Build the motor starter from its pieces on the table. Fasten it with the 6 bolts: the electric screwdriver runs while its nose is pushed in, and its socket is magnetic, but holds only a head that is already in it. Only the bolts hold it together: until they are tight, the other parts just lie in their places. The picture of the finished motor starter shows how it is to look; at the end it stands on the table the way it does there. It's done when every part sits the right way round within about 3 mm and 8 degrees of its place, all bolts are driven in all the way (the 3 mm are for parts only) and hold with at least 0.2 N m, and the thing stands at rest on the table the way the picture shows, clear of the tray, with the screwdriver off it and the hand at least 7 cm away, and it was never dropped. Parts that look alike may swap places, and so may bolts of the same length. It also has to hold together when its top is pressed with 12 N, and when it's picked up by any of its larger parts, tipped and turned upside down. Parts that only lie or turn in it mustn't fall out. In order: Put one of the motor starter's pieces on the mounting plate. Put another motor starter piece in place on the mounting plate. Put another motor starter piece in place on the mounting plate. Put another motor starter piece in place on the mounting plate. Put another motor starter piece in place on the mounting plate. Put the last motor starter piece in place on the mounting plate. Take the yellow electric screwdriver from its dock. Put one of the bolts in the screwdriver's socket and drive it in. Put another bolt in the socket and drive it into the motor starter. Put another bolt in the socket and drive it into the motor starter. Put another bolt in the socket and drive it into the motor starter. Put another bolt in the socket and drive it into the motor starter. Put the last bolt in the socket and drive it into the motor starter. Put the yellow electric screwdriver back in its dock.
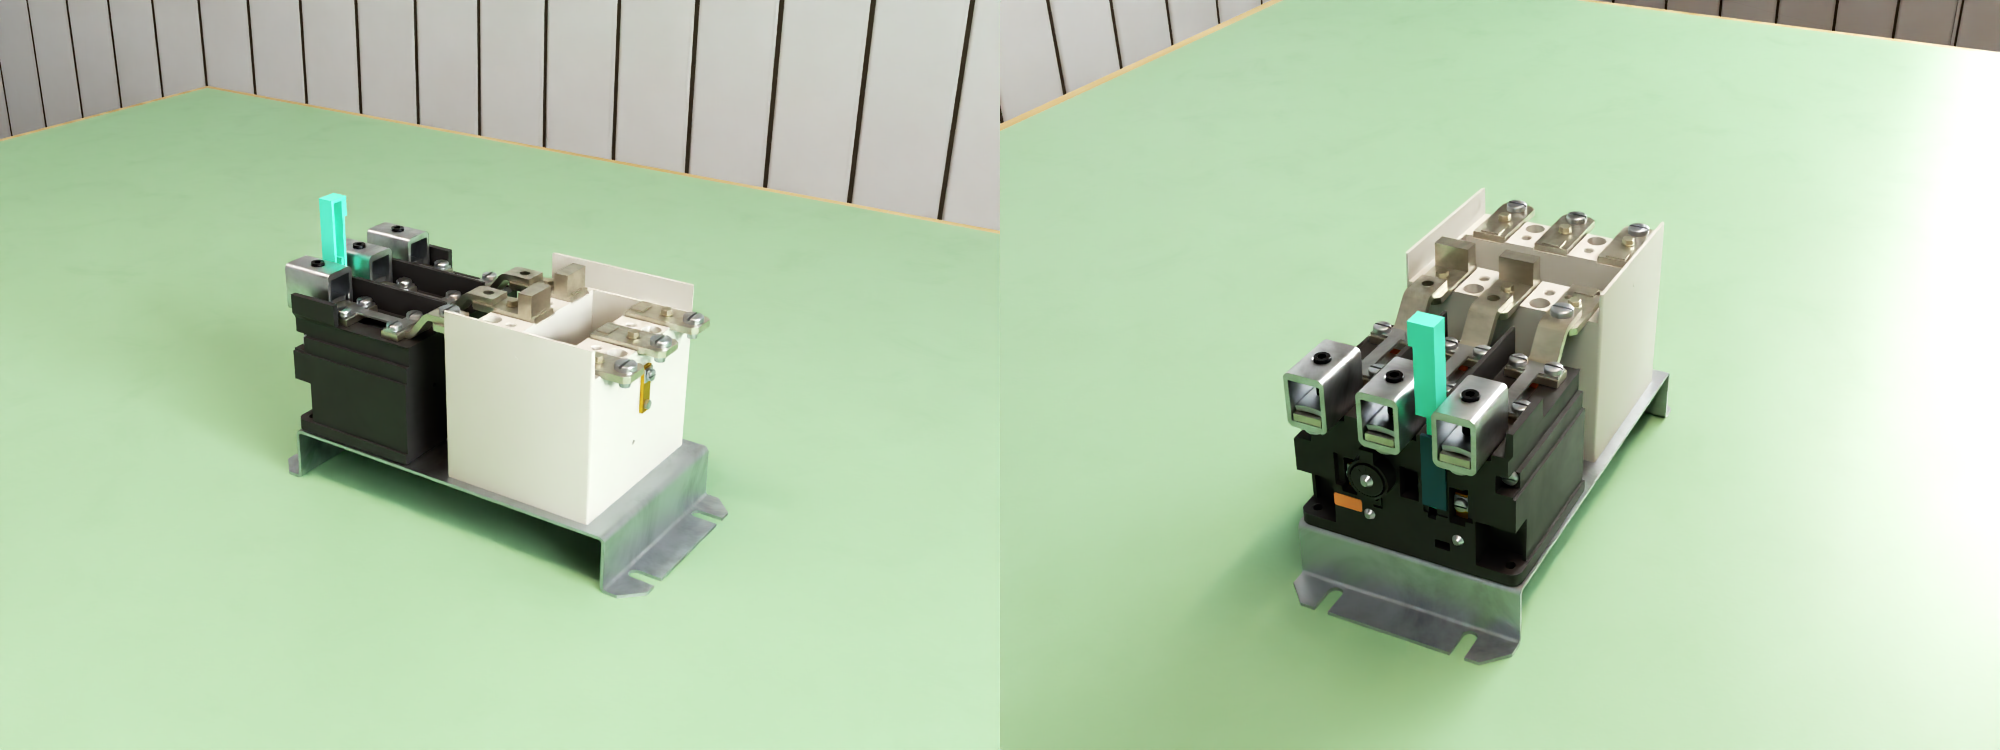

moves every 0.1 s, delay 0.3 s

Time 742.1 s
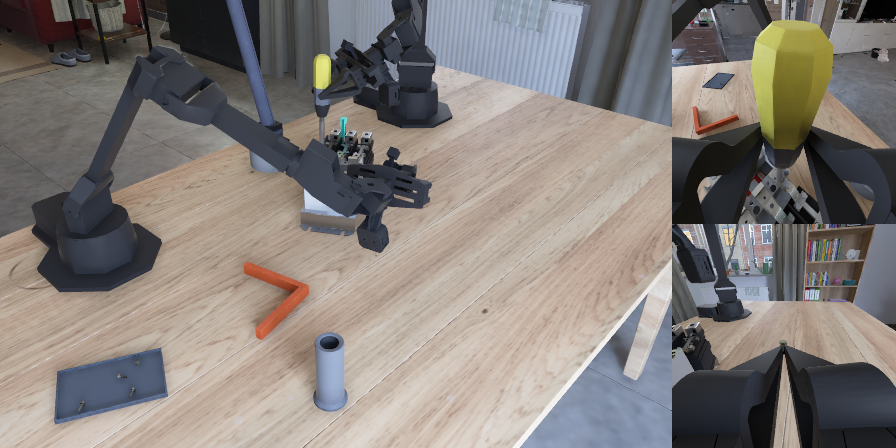C533 R536629492559518579581492442002 L489609528420550467464504593030

hold
L504502502
hold
hold
hold
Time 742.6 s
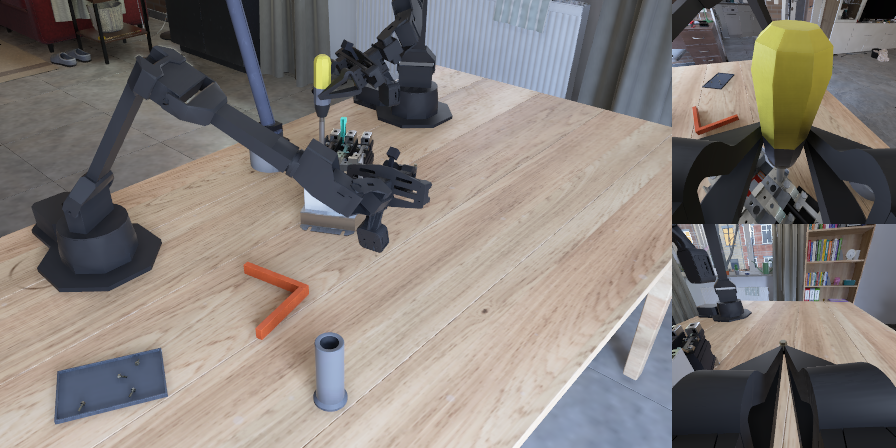C533 R536629492559518579581492442002 L489609528420550467464504593030

hold
hold
hold
hold
hold
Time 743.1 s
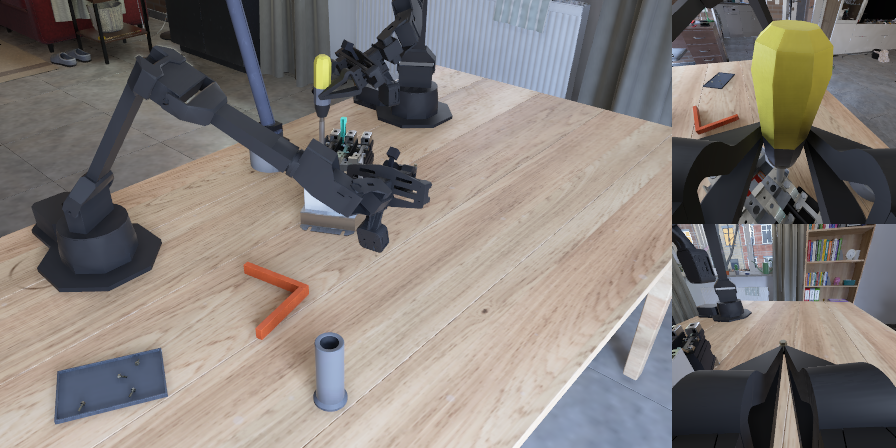C533 R536629492559518579581492442002 L489609528420550467464504593030

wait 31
L503488503498500500500
L501467504495500502500
L504453502494498502500
L510448496494496502500
L519448485495491502500
L529456473496487501500
L537460464497484501500
